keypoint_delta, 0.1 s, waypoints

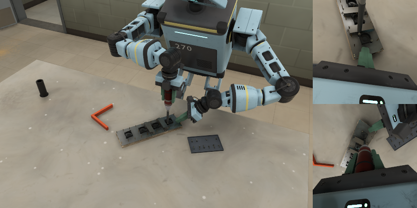R 51 739 929, -1 100 -1, 92 1 -40, 37. L 106 892 951, -74 67 5, 7 0 100, 0. Base. Camera 921, 0 64 77, 100 0 0

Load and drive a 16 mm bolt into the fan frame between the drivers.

R500496500510501495492500503 L500504499501502503501502503 B500500500
